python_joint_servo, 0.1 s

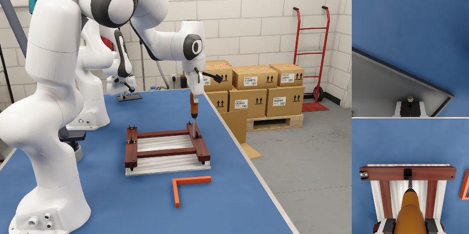R joints -24 21 64 121 -26 52 55, 510 -19 233, 2 -1 -100, 0 -100 1, 35. L joints -76 20 2 158 -16 2 73, 186 707 16, 0 0 -100, -76 -65 0, 2. Camera 319 -1138 618, 9 92 -38, 99 -11 -3
right.servo_j([-0.419, 0.365, 1.123, 2.114, -0.449, 0.906, 0.965])
right.gripper.move(0.035)
left.servo_j([-1.326, 0.347, 0.036, 2.755, -0.273, 0.040, 1.266])
left.gripper.move(0.002)

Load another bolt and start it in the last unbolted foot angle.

right.servo_j([-0.418, 0.367, 1.120, 2.118, -0.453, 0.900, 0.967])
right.gripper.move(0.000)
left.servo_j([-1.332, 0.326, 0.048, 2.763, -0.267, 0.053, 1.265])
left.gripper.move(0.000)
